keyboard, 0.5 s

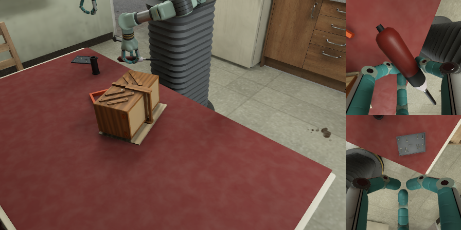R -496 546 1710, -10 99 -2, -68 -5 74, 12, tips 0 -14 132, 12 7 132, -12 7 133. L -228 701 1393, 0 98 19, -9 -19 98, 20, tips 0 31 146, 7 -9 141, -8 -9 142. Base. Camera 835, 0 61 79, 100 1 0

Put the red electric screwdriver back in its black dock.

R> x1 L> d5 r11 w8 i7 q18 l4 x15 index 1 0 0
